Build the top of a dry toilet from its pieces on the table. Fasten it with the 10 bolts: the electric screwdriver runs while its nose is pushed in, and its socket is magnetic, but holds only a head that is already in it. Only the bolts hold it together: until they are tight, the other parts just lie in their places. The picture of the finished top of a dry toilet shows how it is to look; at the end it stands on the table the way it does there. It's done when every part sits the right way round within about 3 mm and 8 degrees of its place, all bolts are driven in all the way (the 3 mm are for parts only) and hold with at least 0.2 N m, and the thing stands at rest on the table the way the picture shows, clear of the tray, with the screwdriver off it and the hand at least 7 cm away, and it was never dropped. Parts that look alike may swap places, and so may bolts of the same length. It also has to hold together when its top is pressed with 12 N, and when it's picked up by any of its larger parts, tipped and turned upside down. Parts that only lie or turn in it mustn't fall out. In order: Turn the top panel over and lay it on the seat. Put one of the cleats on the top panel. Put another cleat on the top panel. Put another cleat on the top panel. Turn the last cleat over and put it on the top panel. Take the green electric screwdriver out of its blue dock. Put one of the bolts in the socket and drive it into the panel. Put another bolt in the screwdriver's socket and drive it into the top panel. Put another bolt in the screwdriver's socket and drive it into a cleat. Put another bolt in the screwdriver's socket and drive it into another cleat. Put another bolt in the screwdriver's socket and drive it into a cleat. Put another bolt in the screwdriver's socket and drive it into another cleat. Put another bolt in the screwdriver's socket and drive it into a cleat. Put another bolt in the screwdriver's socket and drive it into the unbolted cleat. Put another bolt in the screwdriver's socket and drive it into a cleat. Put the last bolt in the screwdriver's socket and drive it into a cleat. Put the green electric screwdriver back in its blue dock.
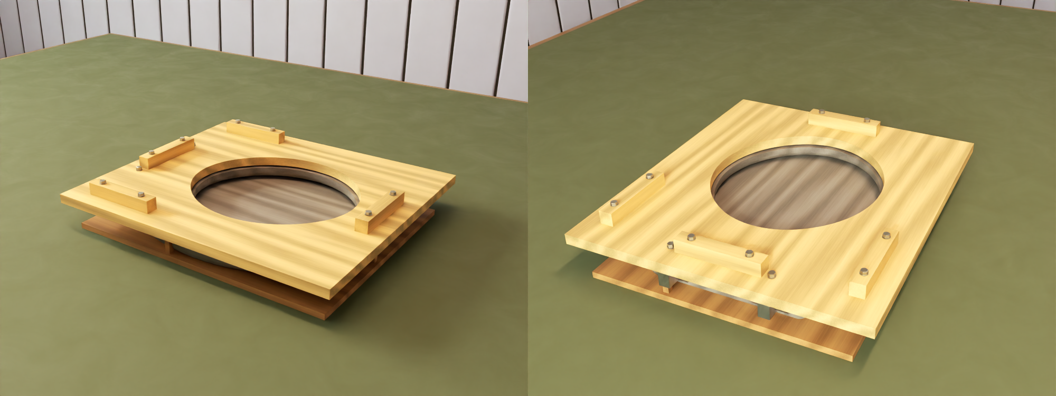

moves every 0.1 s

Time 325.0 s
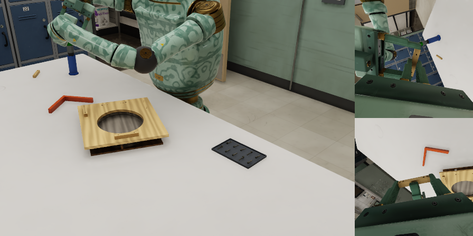C527 R394591604455584469588548504077e375562676 L395590605482526595457584469011e472600546

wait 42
R501499500500500500519
hold
hold
hold
L501499500
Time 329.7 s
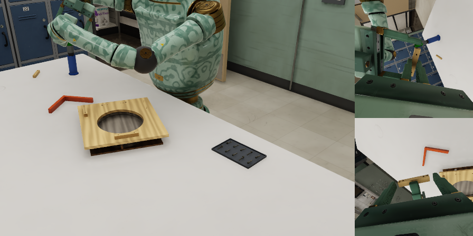C527 R394591604455584469588548504096e375562675 L395590605482526595457584468011e472600546

R502496502 L502498497
R505492503 L503498493
R508485506 L504498489498500502500
R510480510 L506500486496501504500
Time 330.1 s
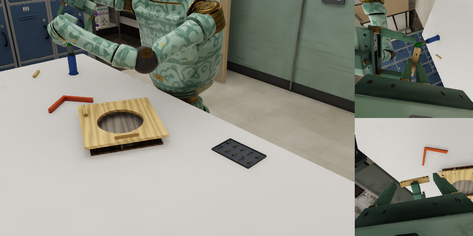C527 R396588605455584469588548504096e375558676 L395590602481527595456584468011e473600544

R507481514502497500500 L508504487494503508500
R500488517504494500500 L510509490492505511500
R489500521507491500500e496512521 L510513493489506512500
R480511524509488500500 L510514495488506513500
